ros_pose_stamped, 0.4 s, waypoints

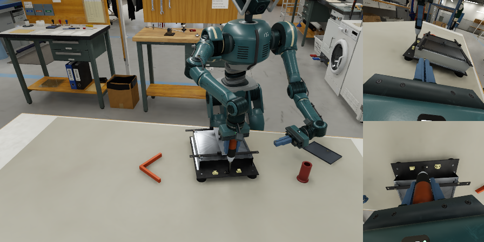R 591 -303 151, -7 0 -100, 0 -100 0, 34. L 551 -60 107, 0 -98 -21, -100 0 0, 2. Base. Camera 1366 -694 822, -82 19 -53, 24 97 -2
right_pose: {position: {x: 0.5907, y: -0.3030, z: 0.1512}, orientation: {x: -0.999, y: -0.001, z: 0.034, w: 0.000}}
right_gripper: {position: 0.0343}
left_pose: {position: {x: 0.5508, y: -0.0595, z: 0.1065}, orientation: {x: 0.549, y: -0.550, z: 0.445, w: 0.446}}
left_gripper: {position: 0.0018}
base: {forward: 0.0000, left: 0.0000, turn_left: 0.000}

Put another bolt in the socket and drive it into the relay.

right_pose: {position: {x: 0.5912, y: -0.3040, z: 0.1623}, orientation: {x: -0.999, y: 0.000, z: 0.032, w: 0.001}}
right_gripper: {position: 0.0000}
left_pose: {position: {x: 0.5513, y: -0.0595, z: 0.1061}, orientation: {x: 0.549, y: -0.550, z: 0.444, w: 0.446}}
left_gripper: {position: 0.0000}
base: {forward: 0.0000, left: -0.0002, turn_left: -0.001}
